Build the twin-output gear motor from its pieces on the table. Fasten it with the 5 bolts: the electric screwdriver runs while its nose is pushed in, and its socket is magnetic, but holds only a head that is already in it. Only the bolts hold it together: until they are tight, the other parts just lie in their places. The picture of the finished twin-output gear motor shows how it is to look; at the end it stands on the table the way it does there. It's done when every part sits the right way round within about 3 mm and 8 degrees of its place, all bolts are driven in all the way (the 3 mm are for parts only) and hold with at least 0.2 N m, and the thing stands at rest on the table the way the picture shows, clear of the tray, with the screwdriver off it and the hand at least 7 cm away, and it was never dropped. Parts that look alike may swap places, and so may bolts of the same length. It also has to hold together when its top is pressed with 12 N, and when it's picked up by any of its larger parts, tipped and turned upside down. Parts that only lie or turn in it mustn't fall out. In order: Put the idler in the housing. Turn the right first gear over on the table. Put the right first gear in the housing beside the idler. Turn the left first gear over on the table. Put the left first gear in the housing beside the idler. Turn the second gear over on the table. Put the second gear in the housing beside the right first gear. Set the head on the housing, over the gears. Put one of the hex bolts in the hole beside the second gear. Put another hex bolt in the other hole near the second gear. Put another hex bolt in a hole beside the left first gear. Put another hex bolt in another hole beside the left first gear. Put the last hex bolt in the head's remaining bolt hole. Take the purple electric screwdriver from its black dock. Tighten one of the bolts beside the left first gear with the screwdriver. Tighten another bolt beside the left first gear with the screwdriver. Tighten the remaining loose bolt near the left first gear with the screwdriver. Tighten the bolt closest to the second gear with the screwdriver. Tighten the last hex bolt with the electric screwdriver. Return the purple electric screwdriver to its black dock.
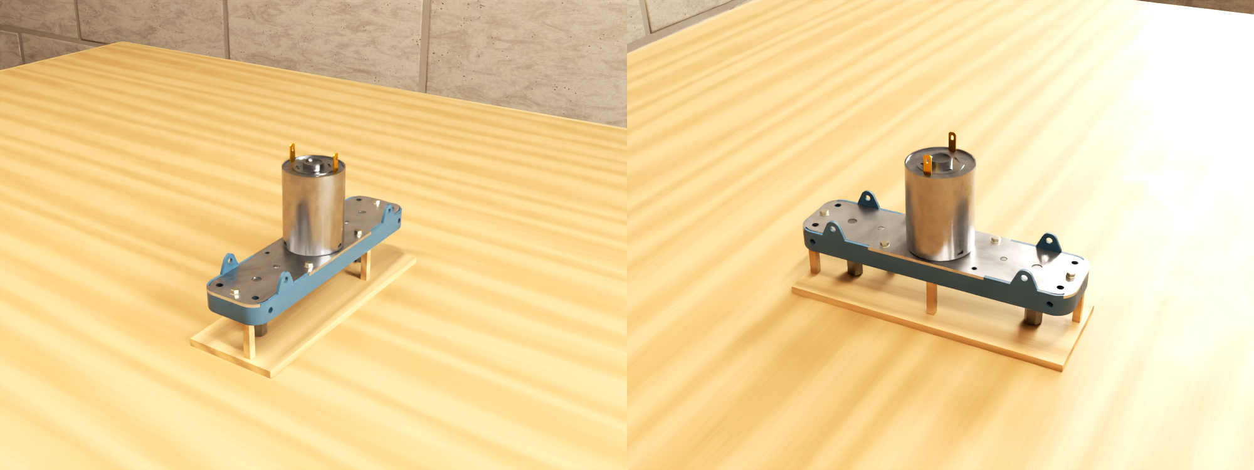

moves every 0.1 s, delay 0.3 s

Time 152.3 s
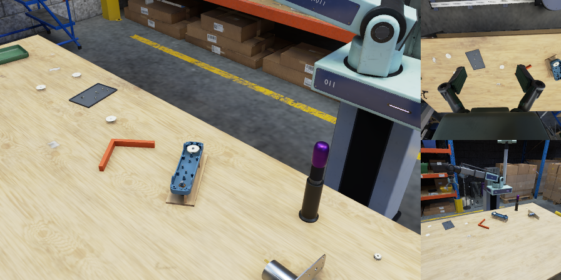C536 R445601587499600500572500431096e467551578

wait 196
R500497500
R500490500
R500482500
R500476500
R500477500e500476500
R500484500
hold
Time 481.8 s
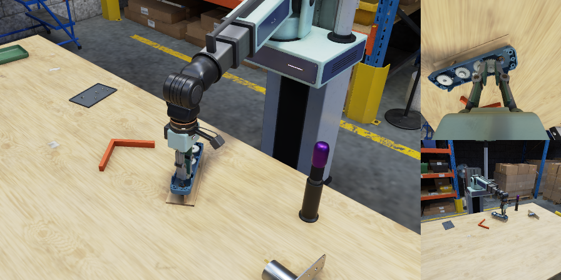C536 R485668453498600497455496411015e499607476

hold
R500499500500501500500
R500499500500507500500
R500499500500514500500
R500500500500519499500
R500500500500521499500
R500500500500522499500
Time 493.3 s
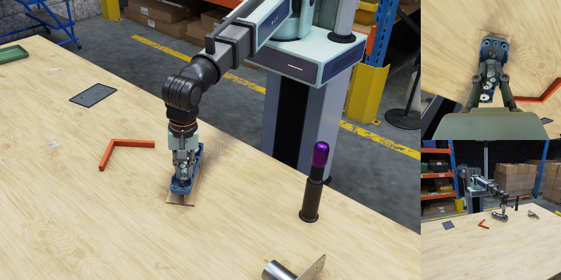C536 R485668452498600500400498494015e498607474

hold
hold
hold
hold
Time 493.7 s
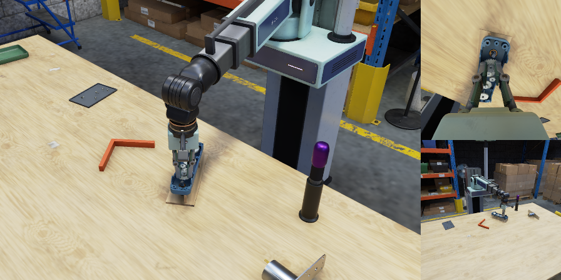C536 R485667452498600501400499492015e498607473

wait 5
R500501500
hold
R500502500
R500502500
R500502500
R500500500
hold
hold
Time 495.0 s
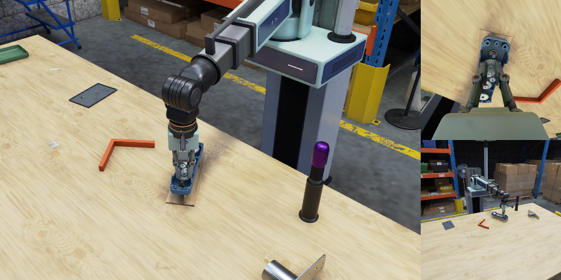C536 R485668452498600501400499492015e498607473

hold
hold
hold
hold
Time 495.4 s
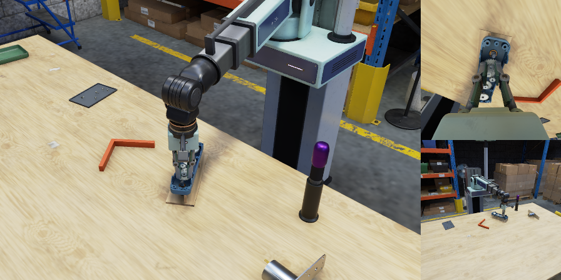C536 R485668452498600501400499492015e498607473

R500499500
R500498500500497500500
R500499500500491500500
R500499500500484500500
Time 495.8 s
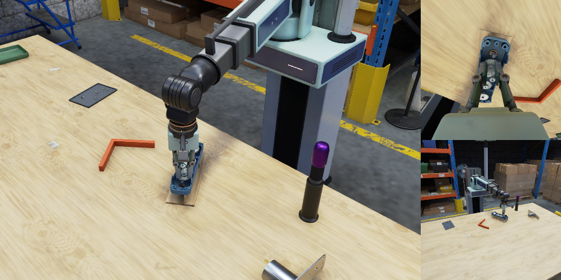C536 R485668452498600501400499492015e498607473

R500500500500480499500
R500500500500478499500
R500500500500478499500
R500500500500478500500
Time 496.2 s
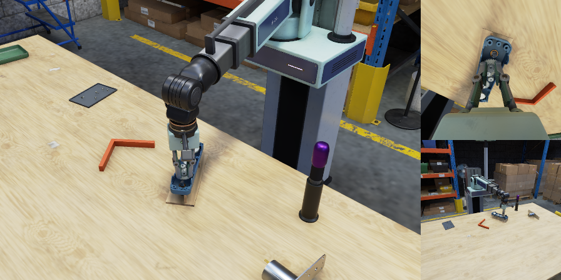C536 R485667452499600500403499477015e498607474

R500500500500478500500
R500500500500478500500
R500500500500478499500
R500500500500478499500
